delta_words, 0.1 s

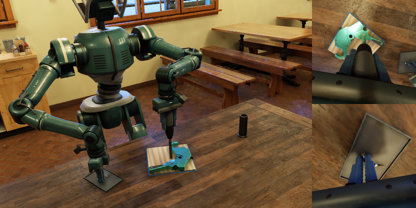R -282 725 942, 0 100 0, 4 0 100, 7. L 13 526 1003, 0 100 0, -87 0 -49, 36. Base. Camera 740, -3 39 92, 100 7 0

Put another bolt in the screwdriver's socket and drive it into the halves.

R right 0 tipaway 0 close 7 L up 1 close 35
